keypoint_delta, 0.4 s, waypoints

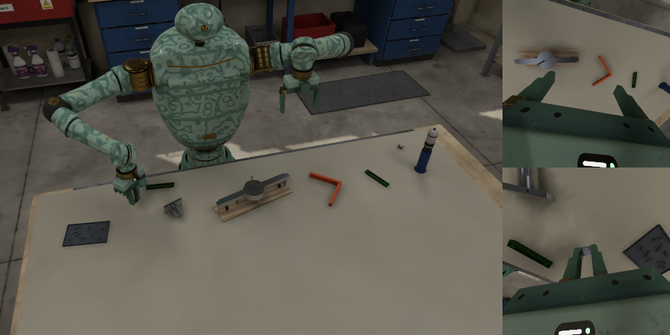R -420 1090 1055, 0 100 0, -48 0 -88, 19. L 166 815 1234, 0 100 0, 97 0 26, 110. Base. Camera 1159, 0 66 75, 100 0 0

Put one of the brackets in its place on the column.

R501480501490499483508499515 L500500500 B500501500
